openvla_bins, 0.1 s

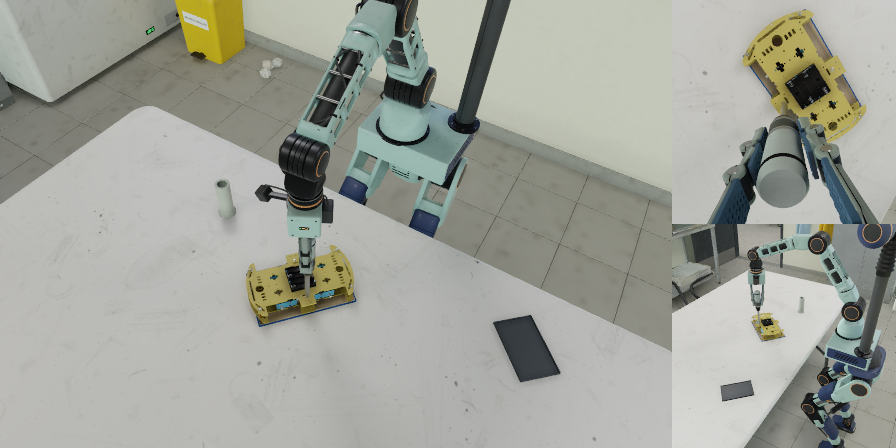R -60 67 1060, -3 63 78, 3 -78 63, 34. Base. Camera 1830, 3 -63 -77

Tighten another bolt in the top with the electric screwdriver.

128 129 129 128 128 128 37 128 128 128
